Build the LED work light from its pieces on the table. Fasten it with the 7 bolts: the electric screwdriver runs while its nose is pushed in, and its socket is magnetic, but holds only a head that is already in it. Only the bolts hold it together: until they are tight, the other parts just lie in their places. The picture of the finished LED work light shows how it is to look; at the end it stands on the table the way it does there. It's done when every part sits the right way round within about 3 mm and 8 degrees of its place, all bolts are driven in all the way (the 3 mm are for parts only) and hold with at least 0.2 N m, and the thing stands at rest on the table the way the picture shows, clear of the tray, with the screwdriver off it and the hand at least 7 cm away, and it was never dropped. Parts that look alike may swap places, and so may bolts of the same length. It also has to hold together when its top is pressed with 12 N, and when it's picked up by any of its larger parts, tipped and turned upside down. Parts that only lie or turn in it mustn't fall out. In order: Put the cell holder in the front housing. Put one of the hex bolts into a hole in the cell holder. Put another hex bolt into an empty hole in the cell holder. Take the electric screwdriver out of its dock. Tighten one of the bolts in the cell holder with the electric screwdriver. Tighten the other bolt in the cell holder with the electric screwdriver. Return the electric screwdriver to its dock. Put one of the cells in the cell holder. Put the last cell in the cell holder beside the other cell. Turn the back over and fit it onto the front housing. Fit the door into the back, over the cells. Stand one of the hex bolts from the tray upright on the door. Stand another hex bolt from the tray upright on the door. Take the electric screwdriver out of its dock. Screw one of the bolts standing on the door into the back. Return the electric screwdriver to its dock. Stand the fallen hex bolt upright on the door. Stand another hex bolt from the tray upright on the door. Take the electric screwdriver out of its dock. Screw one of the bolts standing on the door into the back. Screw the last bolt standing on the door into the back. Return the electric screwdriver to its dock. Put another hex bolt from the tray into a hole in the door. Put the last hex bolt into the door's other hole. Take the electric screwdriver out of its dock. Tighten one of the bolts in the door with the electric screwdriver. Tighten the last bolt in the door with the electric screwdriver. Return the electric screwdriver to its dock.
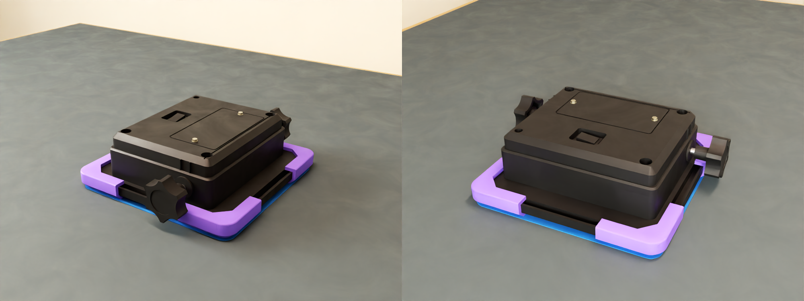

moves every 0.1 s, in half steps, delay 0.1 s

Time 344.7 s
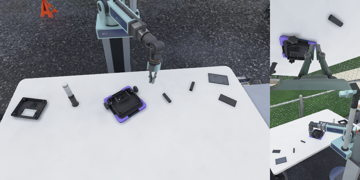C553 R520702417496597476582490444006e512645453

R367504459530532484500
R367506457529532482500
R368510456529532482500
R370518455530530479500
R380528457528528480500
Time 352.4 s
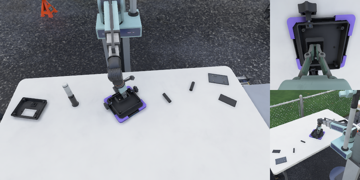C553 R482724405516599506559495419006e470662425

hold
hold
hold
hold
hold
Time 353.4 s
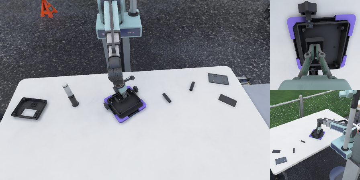C553 R482724405515599506559496419006e470662425

hold
R500500500500500500506
hold
hold
hold
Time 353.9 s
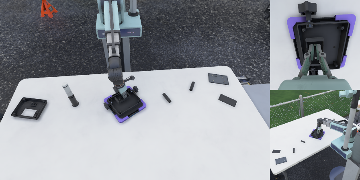C553 R482724405515599506559496419012e470662425

hold
hold
hold
hold
hold
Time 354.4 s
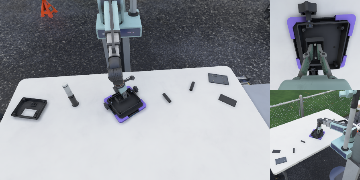C553 R482724405515599506559496419012e470662425

hold
hold
hold
hold
hold
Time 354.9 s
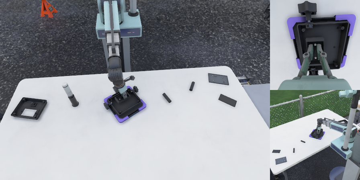C553 R482724405515599506559496419012e470662425

hold
hold
hold
hold
hold
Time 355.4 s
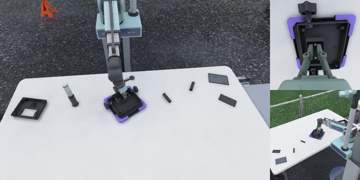C553 R482724405515599506559496419012e470662425

hold
hold
hold
hold
hold
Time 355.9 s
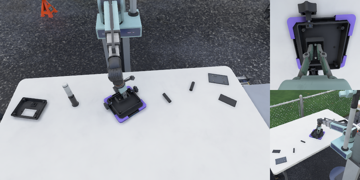C553 R482724405515599506559496419012e470662425

hold
hold
hold
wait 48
R500492500
R500470500
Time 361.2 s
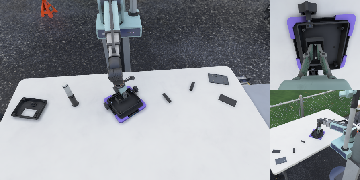C553 R482723405515599506559496419012e470662425

R498442501497500499500
R493412499493502499500
R479392497487506500500
R457384494485512501500
R434386492485520501508
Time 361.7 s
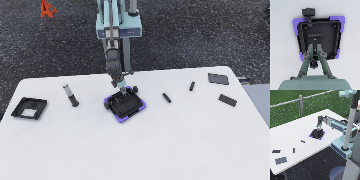C553 R478704404515599498556490417012e468647429

R413398488486526502500
R396410487488530503519
R388422487492532506500
R380432486495534504508
R376442486498536505500
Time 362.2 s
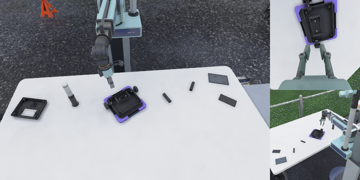C553 R459687402512599489539486409044e453632433

R372450488501536506509
R370456487501538506500
R368460488503538507500
R365466487505538506500
R365472487507538506500
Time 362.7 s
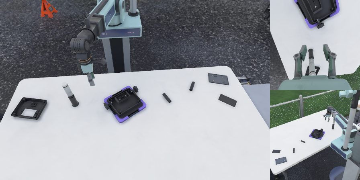C553 R432678400505599488514488402053e434624430

R363480488509538505500
R365486487509538505500
R368494488511536504505
R381504488511532504500
R404518490512526503500
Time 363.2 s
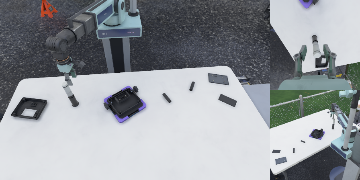C553 R405675397501600494488494401059e412621424

R432524492512518501496
R463520496
hold
R496504502
hold
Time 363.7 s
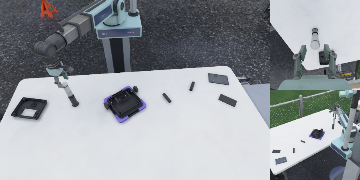C553 R396678396500600499480499402055e405624420

hold
hold
R500500500500502500500
hold
hold
R500500500500500500500
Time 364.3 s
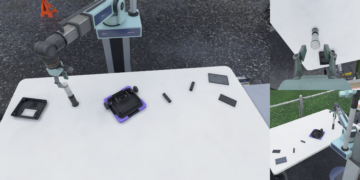C553 R396679396500600499480499402055e405624420

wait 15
R500508500
R502524499
R502544499
R502554499
R499558498
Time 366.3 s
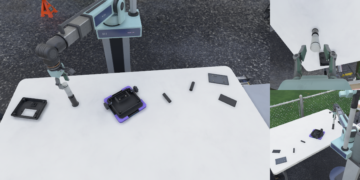C553 R396684396500600499480499402055e405629420

R500552500
R500540500
R500524500
hold
hold
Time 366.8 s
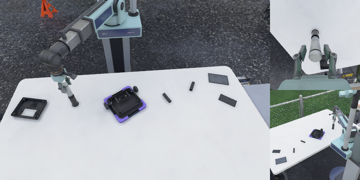C553 R396692396500600499480499402055e405635420

R500502500500500500460
R500500500500500500460
R500500500500500500460
R500500500500500500464
hold
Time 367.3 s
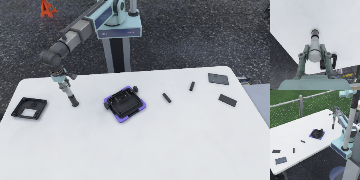C553 R396692396500600499480499402034e405635420

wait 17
R500486500
R500464500
R500432500
R500400500
R500380500
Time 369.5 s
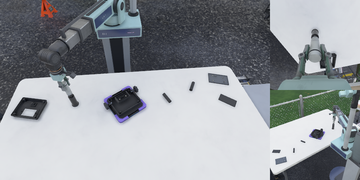C553 R396685396500600499480499402034e405628420

R501370502
R507374501495500494500
R514384502487502482500
R528408502477504465500
R537434502468506447500
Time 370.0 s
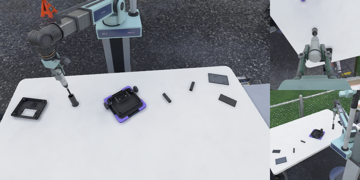C553 R398660396505600495479496402034e403607423

R546458503464508433500
R547472502463510427500
R547478502464510424500
R547482502467510422500
R547486502469510422500
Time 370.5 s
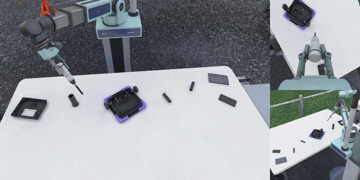C553 R408652396553578468467484407034e390612436

R546490503473510420500
R544492504476510421500
R544494504477510420500
R539498503483510426500
R533506504486510434500
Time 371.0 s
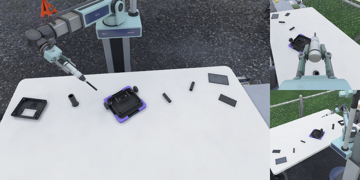C553 R417651397580537453454489412034e385633444

R522508505493506452500
R511506504496504473500
hold
R500500500498500496500
hold
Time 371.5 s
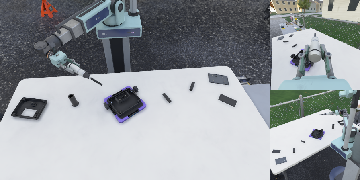C553 R420652397585513449449498414034e386643447

hold
hold
hold
hold
hold
hold
hold
hold
R500498500499500498500
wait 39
R503500501
R521500503501496502500
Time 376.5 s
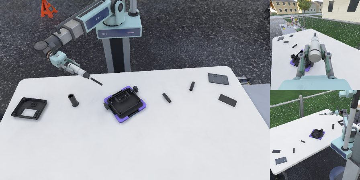C553 R420652397585512449449498414034e386643446

R547502506503492507500
R581504512510484522500
R610506516518478538500
R627506519524474555500
R632508521527472567500
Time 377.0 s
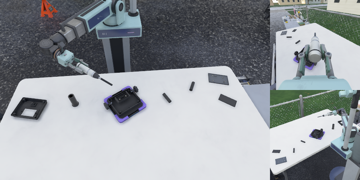C553 R440653400585538464462497408034e400635443

R630510522526474574500
R624512523524476577500
R621514522521478581500
R616518520517480583500
R614524516513482583500
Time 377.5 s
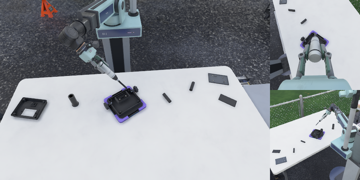C553 R465657404551585487480497402034e435615436

R612532516511482583500
R602546514510484577500
R589560511510486568500
R561566507509490551500
R536560505508494531500
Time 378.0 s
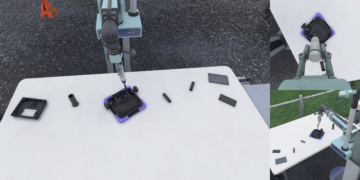C553 R483667406507600496491497400034e475615432

R515542504507498514500
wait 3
R500498500
hold
R500498500501500502500
hold
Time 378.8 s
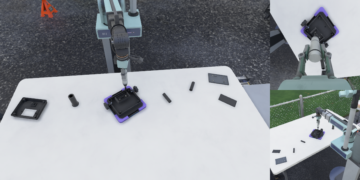C553 R485673406501600500492500400034e479619431

hold
hold
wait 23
R500504500
R502520499
R503538496
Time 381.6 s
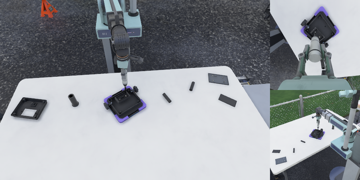C553 R485674406500600500492500400034e480620430

R503544496501500502500
R502532499
hold
hold
hold
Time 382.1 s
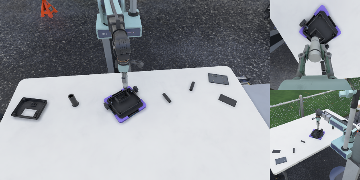C553 R486680406499600500492500400034e480625430

R500498500
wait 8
R500500500
R500502500
R500504500
hold
hold
hold
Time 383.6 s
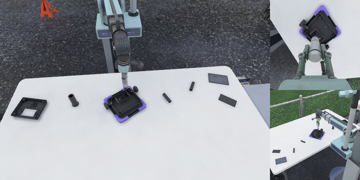C553 R486681406499600500492500400034e480626430

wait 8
R498498501
R494498505499500498500
R488498508496500497500
hold
R493498503
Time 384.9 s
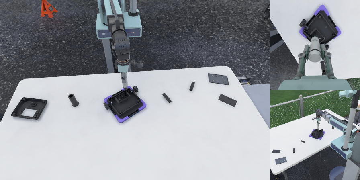C553 R485681406501600499492499400034e479626432

hold
hold
hold
hold
hold
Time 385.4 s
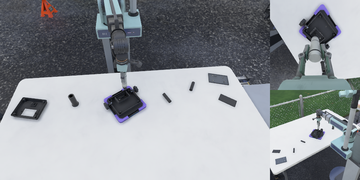C553 R484681407501600499492499400034e478626432

hold
hold
hold
hold
hold
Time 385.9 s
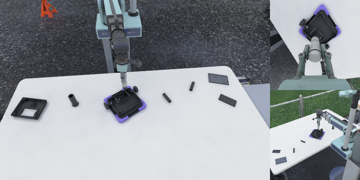C553 R484681407501600499492499400034e478626432

hold
R500500500
R502502499
R502502499501500502500
hold
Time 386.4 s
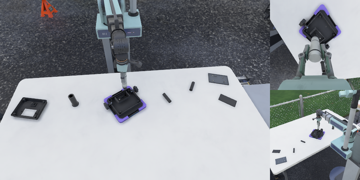C553 R484681407501600499492499400034e479626432

hold
hold
hold
hold
hold
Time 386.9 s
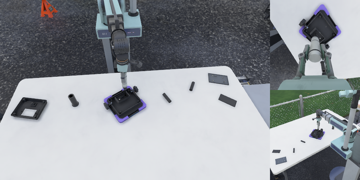C553 R484681407500600499492499400034e479626432

hold
hold
hold
hold
hold
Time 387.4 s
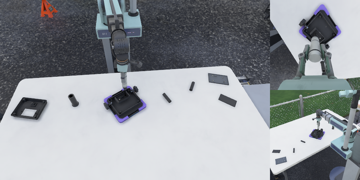C553 R484681407500600499492499400034e479626432

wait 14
R500502500
R500504500
R500506500
R500508500
R500508500
hold
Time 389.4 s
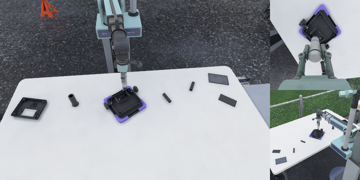C553 R484681407500600499492499400034e479626432

R500506500
R500506500
hold
R500506500
hold
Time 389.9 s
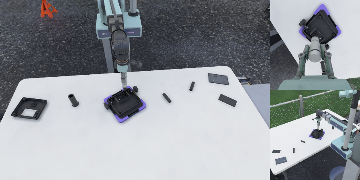C553 R484682407500600499492499400034e479627432

R500506500
hold
hold
R500506500
hold
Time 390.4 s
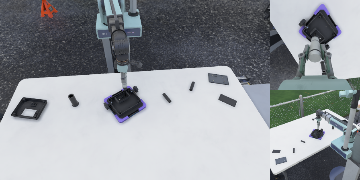C553 R484682407500600499492499400034e479627432

hold
R500506500
hold
hold
R500506500
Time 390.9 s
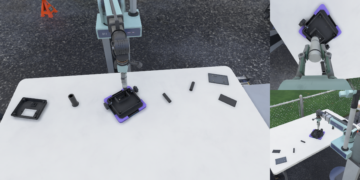C553 R484682407500600499492499400034e479627432

hold
R500506500
hold
R500506500
hold
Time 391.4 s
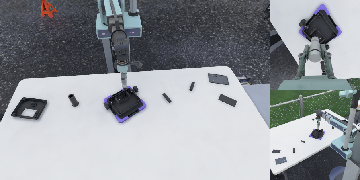C553 R484682407500600499492499400034e479627432

R500506500
hold
R500508500
hold
hold
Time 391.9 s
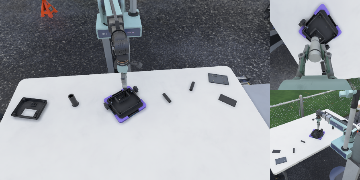C553 R484682407500600499492499400034e479627432

hold
hold
hold
hold
hold
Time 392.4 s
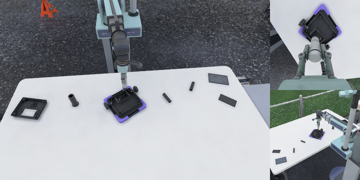C553 R484683407500600499492499400034e479627432

hold
hold
hold
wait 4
R500502500
R500486500
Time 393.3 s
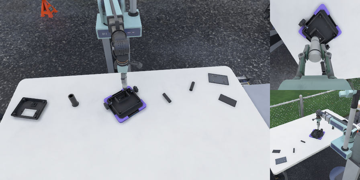C553 R484682407500600499492499400034e479627432

R498464501
R498450501
R500444500
R500460500
hold
